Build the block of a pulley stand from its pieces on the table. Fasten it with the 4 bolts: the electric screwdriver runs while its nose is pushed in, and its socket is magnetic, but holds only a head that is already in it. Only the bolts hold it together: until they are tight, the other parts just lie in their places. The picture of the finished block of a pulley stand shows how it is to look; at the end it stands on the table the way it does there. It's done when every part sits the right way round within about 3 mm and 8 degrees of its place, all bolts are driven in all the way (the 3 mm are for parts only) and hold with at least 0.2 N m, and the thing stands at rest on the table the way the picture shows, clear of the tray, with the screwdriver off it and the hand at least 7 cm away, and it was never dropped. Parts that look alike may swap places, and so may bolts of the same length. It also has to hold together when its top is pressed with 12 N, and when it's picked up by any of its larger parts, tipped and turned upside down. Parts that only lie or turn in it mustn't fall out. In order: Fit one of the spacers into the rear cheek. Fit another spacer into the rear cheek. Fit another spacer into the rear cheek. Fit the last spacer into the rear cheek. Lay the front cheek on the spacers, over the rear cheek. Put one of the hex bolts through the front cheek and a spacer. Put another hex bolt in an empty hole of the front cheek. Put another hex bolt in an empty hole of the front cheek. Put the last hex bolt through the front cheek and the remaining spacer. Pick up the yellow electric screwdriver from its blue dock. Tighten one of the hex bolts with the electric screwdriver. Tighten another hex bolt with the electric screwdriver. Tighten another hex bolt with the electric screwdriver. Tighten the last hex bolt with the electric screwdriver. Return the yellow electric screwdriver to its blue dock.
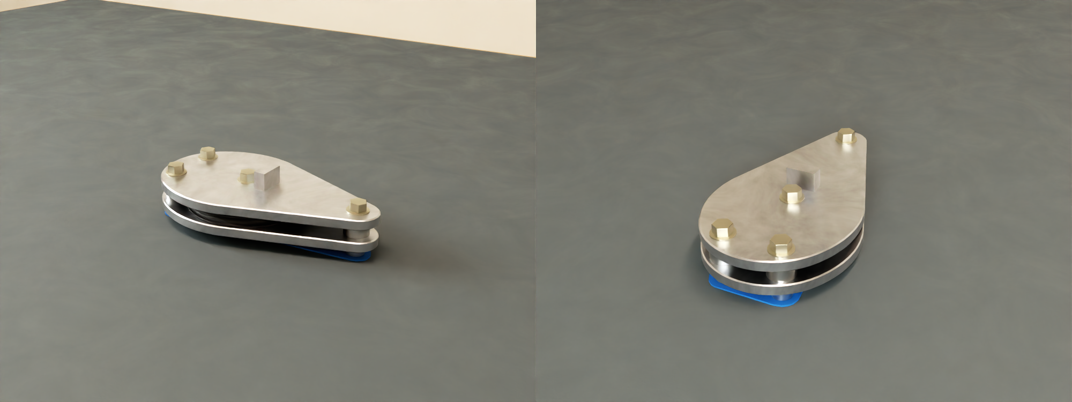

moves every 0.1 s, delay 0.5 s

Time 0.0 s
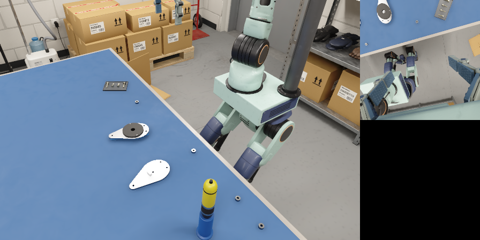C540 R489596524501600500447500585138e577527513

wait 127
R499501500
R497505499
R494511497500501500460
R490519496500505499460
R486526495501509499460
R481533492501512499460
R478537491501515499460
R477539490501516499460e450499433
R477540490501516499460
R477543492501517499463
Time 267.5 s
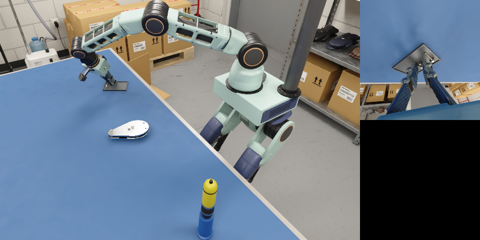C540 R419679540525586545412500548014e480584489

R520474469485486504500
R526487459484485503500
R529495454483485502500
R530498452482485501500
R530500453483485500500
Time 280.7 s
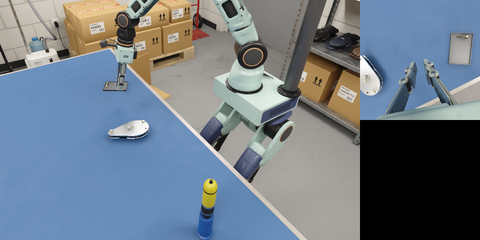C540 R436660507479597494475500597021e518537492

R485500523497528490500
R485501524496528491500
R485501524495528492500
R484501524494529492500
R484501523494528493500
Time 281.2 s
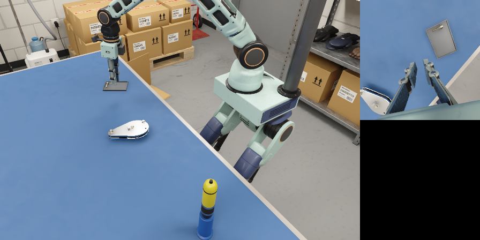C540 R429660518495600501523500597021e505547487

R484502522493528494500
R484504522492528495500
R484508522491528496500
R486513519490528497500
R490517515490526498500
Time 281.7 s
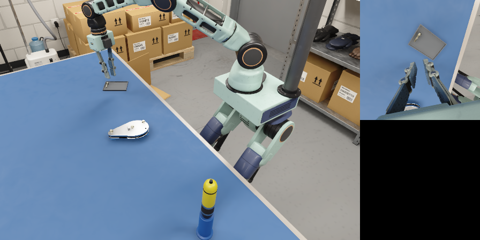C540 R421660531511599490570500571021e489566497

R493519509491523499500
R496517504493518499500
R498515501495513500500
R499514500
R499512500
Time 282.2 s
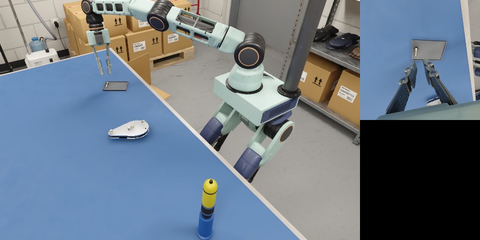C540 R413665542509595469596499527021e484592520

R499507500
hold
hold
hold
hold
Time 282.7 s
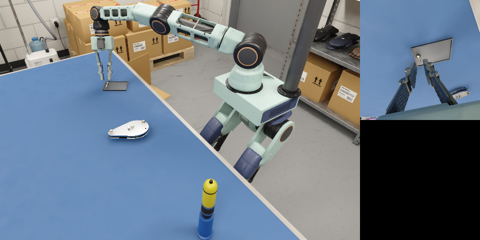C540 R412673543501591459600500503021e485599527

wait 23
R500501500500501500500
R500503500500503500500
R500505500500504500500
R500505500500504500500
R501505500500504500500
R500505499
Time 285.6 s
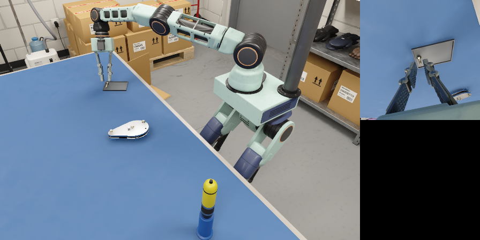C540 R412674544501591459600500503021e485599526

R500505499
R500504500
R500503500
R500502500
R500503500
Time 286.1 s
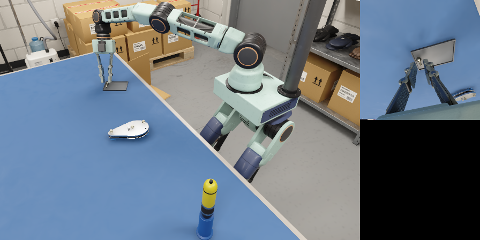C540 R412677544499591459600500496021e485596525

R500503500
R500500500
hold
hold
hold
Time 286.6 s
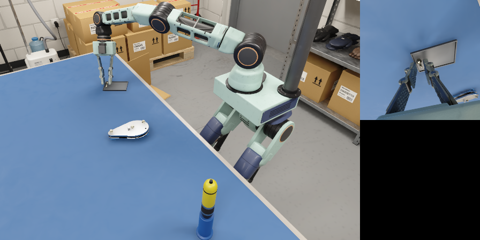C540 R412679543498591459600500496021e485596525

hold
hold
hold
R500501500
R500502500500500500488
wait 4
R500501500500500500494
hold
hold
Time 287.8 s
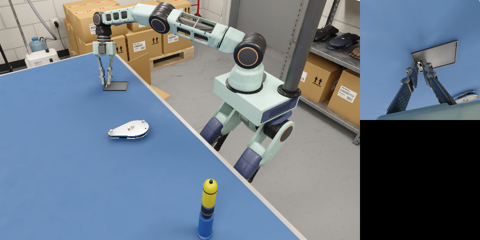C540 R412679543498591459600500496014e485597525

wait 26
R500499500
R500493500
R500484500501500500500
R500474500505501500500
R502467497508502500500
R508462489511502499500
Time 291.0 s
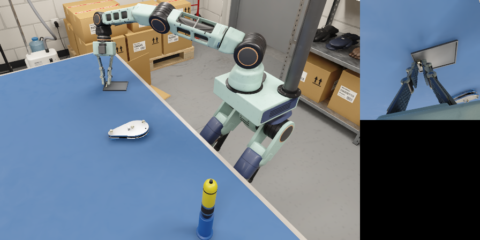C540 R412679543498591459600500496014e485597525

R512465482511502499500
R514478478510502499500
R514492478508501499500
R514497478507501499500
R517497475508502499500
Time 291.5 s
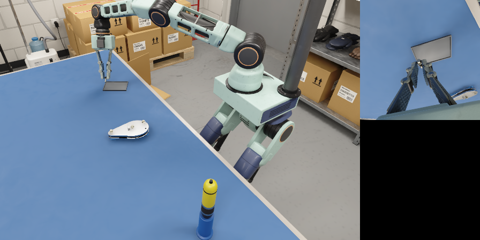C540 R412669543497594465600501494014e486586520

R523498466510502499500
R527499458513502499500
R528500455514503499500
R527500455514503499500
R526501456513503498500
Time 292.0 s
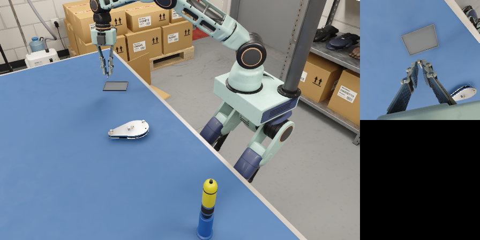C540 R419659532497598481600501491014e491564500

R527501455514503498500e526494449
R527500455514503498500
R528500454514503498500
R528500454513503498500
R528501454513502498500
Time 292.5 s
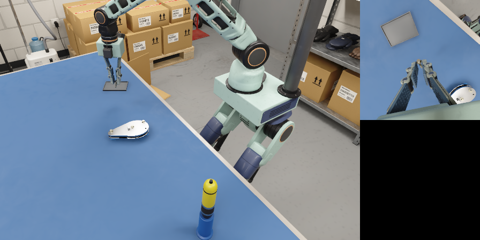C540 R432659510498600504599503487014e504549474

R527500454514502497500
R527500455514503497500
R526500455513503498500
R525501459512503498500
R523505464511503498500
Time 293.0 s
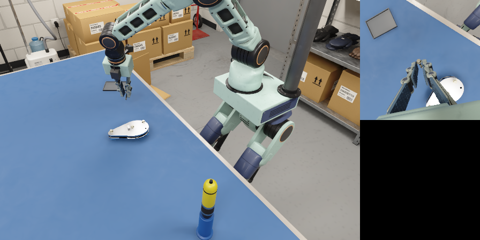C540 R447659485501596529598504482014e519547448

R518511472509502498500
R513517481506501498500
R507520490504501499500
R503518497
R501512499
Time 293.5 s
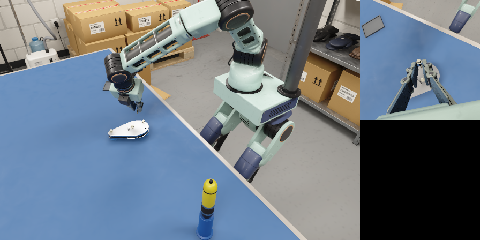C540 R460659460507586551598505479014e532556427

R500506500
R500502500
hold
hold
hold
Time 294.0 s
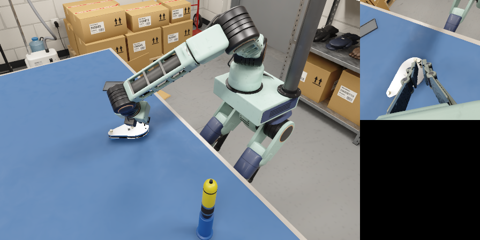C540 R466667451510579561597506477014e534567418

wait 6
R501502501
R501504501
R501504500
R500503500500500499500
R500503501
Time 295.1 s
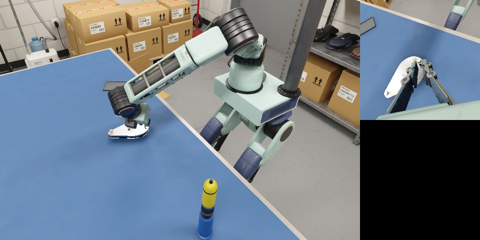C540 R466668451510579560597506477014e534567418

R500503501
R501502500
R501501501
R501502501501500500500
R500502501503500499500
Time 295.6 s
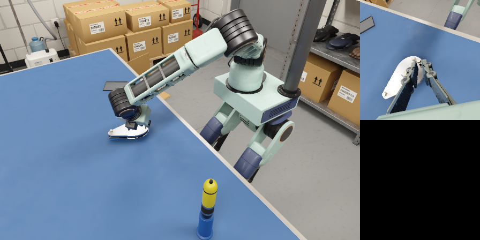C540 R467670452510579560597505477014e533568418

R500502499507500499500
R500502498510500498500
R500502497513500497500
R499503497513500497500
R499503497511500498500
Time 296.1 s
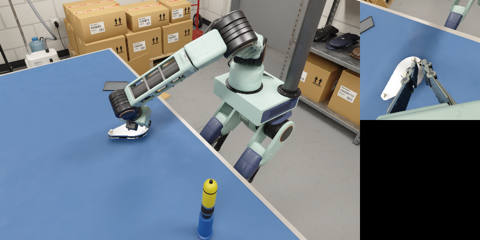C540 R467671452510579561597505477014e533569418

R499503497510500498500
R500503497509500499500
R500502498507499499500
hold
R500500500501500500500
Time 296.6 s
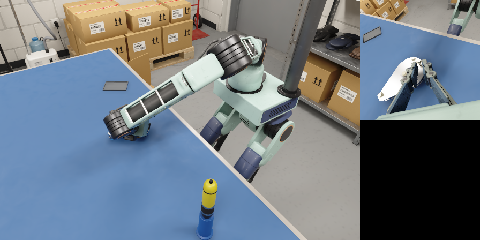C540 R466672450514564576597505478014e531581412

hold
hold
hold
R500500500500500500514
R500500499500500500507
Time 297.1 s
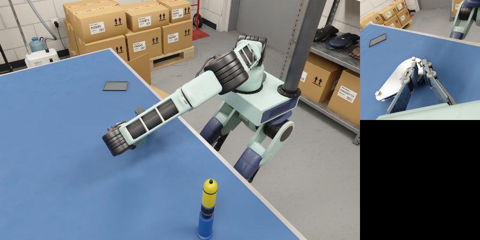C540 R466673449515554583598505479014e529591409

hold
hold
hold
hold
hold
hold
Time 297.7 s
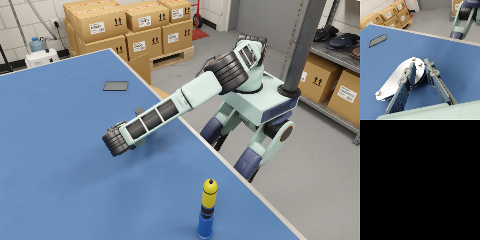C540 R466673449515554583598506479021e529591409

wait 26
R499495500
R499488500500499500539
R502478497497495500500
R505472492494489500500
R510468482492483500500
R516469472490478499500
R519470464489476499500
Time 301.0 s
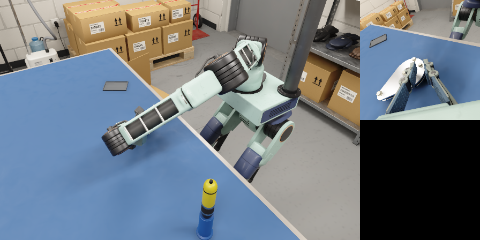C540 R466672449515554583598506479021e529591409

R520472461489475498500
R521475459489475496500
R523477460489475495500
R523477458490475494500
R523476458491475493500
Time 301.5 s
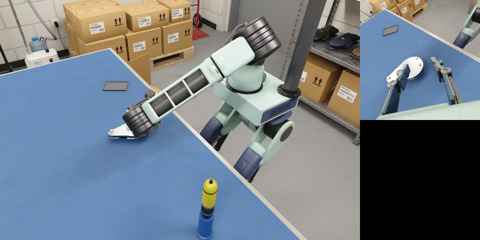C540 R471656440492565575600504507060e546570412

R521476457491475492500
R521475457491475491500
R521476458492475490500
R521477459493475490500
R521476459494475489500
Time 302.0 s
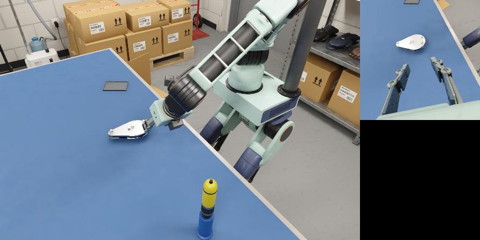C540 R483643417467580549585503552060e566547428

R522476459495475489500
R522478458496475488500
R524479457497474488500
R524484455498475488500
R525489455499476488500
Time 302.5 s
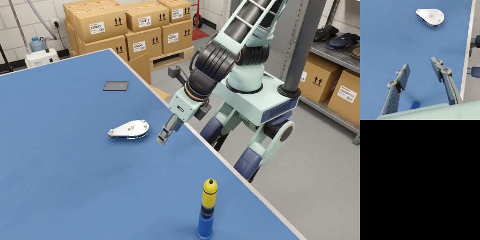C540 R494630395465592519552502585060e568534445

R523495459500478489500
R521498465501480490500
R518501471501483491500
R515502476501486493500
R511502482501489495500
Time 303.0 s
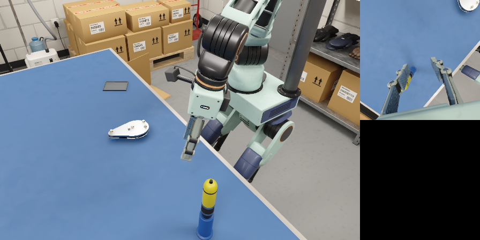C540 R506618371482598501508501600060e563534446

R508502487500493496500
R504502493500496498500
hold
hold
hold
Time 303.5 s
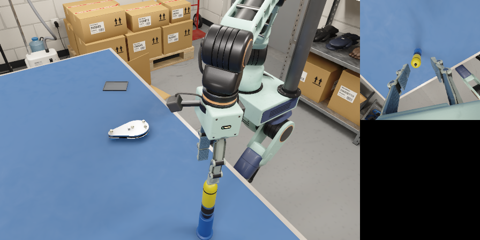C540 R516617354498600500475500597060e557542434

hold
hold
hold
hold
R500503500
R499510500
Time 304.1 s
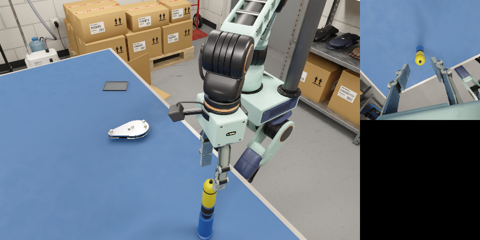C540 R517618352500600500470500595060e555545431

R499519500e504503497
R499526500
R500532500
R500536501
R500536501
R500532500
R499527500
R499524500
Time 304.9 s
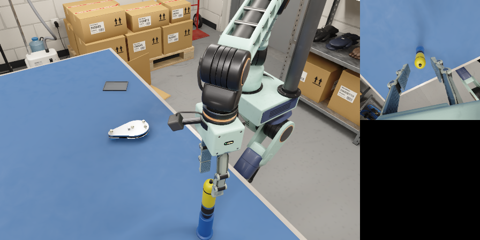C540 R517625352500600500470500595060e556546430

R500519500
R500514500
R500509501
R500504500
hold
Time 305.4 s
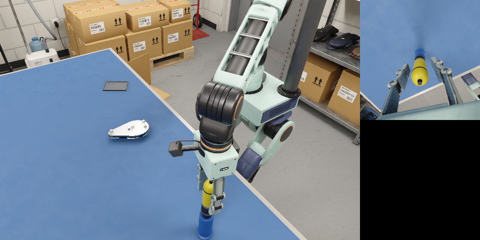C540 R517643352500600500470500595060e556549426

hold
R500500500500500500460
R500500500500500500460
R500500500500500500460
R500500500500500500460
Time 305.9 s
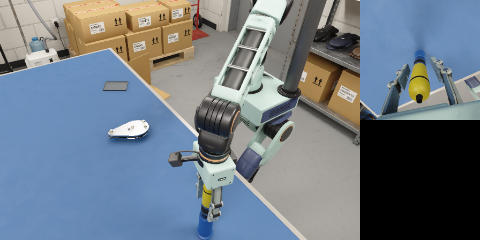C540 R517650352500600500470500595060e555551425

R500500501500500500467
hold
hold
hold
hold
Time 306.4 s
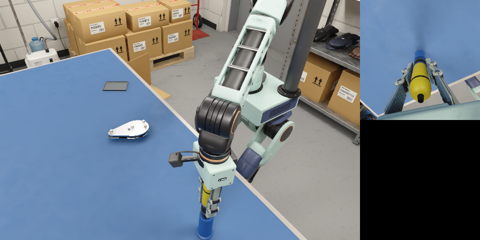C540 R517650352500600500470500595033e555551425

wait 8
R500497501
R500491501
R501481501501498500500
R500470500500493500500
R500463500500488500500
R499456500500483500500
R497454504500480500500
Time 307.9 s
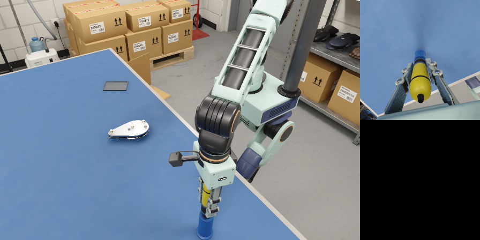C540 R517650352500600499470501595033e555550425

R490456516500479500500
R482467529500478500500
R475484538500478499500
R473497541500478499500
R471502544500478500500
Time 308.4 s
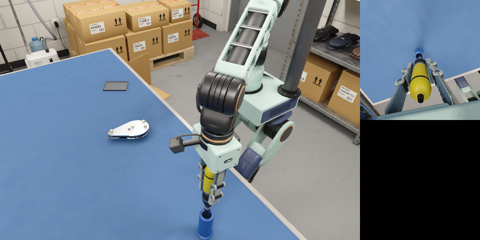C540 R517634352500600500454500589033e555547429

R472502545501478501500e497486525
R472502545501478500500
R471502545501478500500
R469501546500478500500
R470501545500478500500
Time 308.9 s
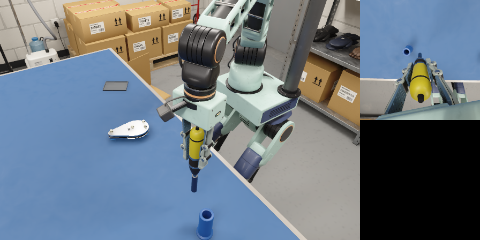C540 R507621368501600499422501563033e551537443

R471502545501478500500
R471502546501478501500
R473502546501478501500
R474503546500478500500
R474504545500478500500
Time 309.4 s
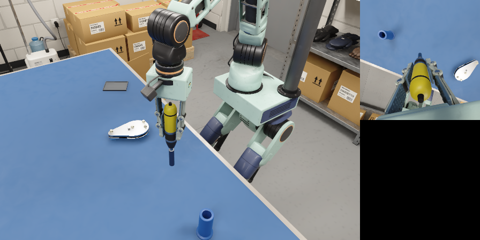C540 R491623393501600499404501526033e548531457

R472503545501478500500
R472502544501477501500
R472503543500478501500
R472503544500478501500
R474505542501479500500
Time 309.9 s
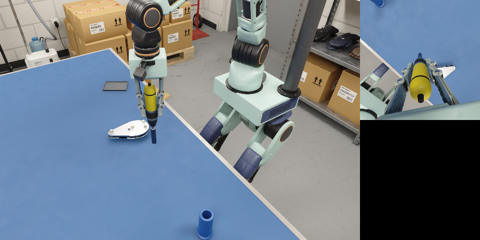C540 R477625418501600500401501485033e545528466

R477510536501482500500
R481515528501485501500e487505498
R489519517500488501500
R495521508500492501500
R499517503
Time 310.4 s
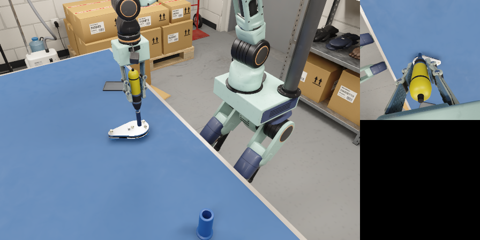C540 R462627442500600500416500446033e540528472

R501511500
hold
R500500500
hold
R500499500
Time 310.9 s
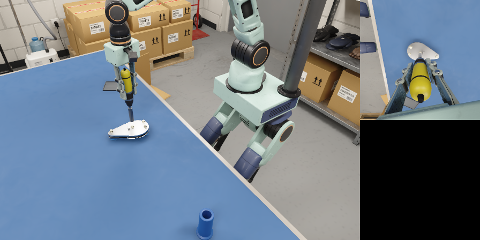C540 R454636455500600500432500427033e533531472

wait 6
R500500499
R500501497
R500502497
R500502499
R501501500
R501501500
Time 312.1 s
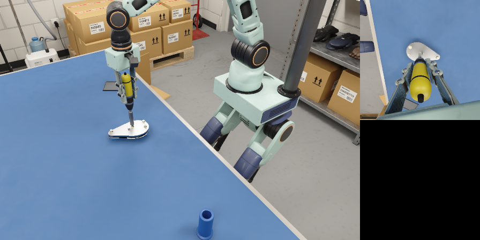C540 R454640455500600501432500426033e532531471

R501502500
hold
R500499500
hold
hold
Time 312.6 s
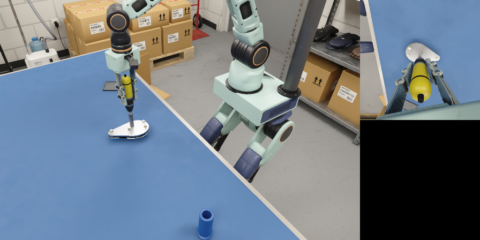C540 R454641455500600500432500426033e531532471

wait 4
R499500500
R499500499
R500500499
R502500499
R503500500
R503500501
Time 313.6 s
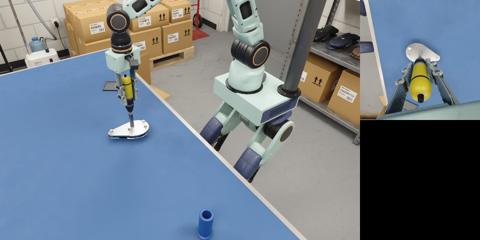C540 R454641455500600501432500426033e532532471

R501500502
R500500503
R499500503
R498500502
R498499500
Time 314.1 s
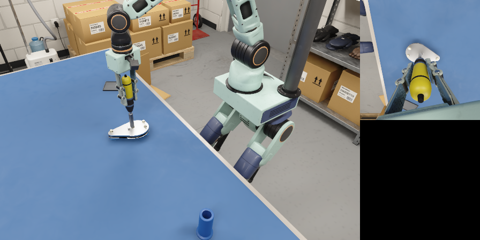C540 R454641454499600501432500426033e532532471

R498499499
hold
hold
hold
hold
